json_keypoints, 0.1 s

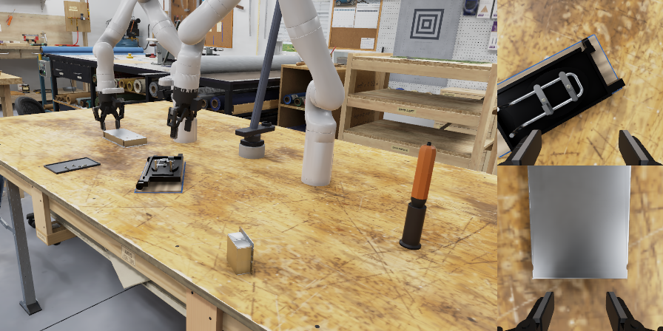R 244 -604 802, 0 9 -100, 100 -8 0, 56. L 331 -17 902, -1 -19 -98, -94 -34 8, 78. Camera 1137 976 1203, -72 -62 -31, -67 74 5
{"right": {"points": [243.1, -614.5, 921.9, 206.0, -600.9, 802.5, 281.3, -607.0, 802.3]}, "left": {"points": [332.4, 5.1, 1020.1, 284.5, -33.9, 906.0, 376.9, -0.7, 898.4]}}

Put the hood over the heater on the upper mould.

{"right": {"points": [243.2, -614.6, 921.6, 206.0, -600.8, 802.2, 281.3, -607.0, 802.0]}, "left": {"points": [322.8, -39.7, 1013.7, 277.4, -89.6, 902.9, 363.9, -44.4, 890.8]}}
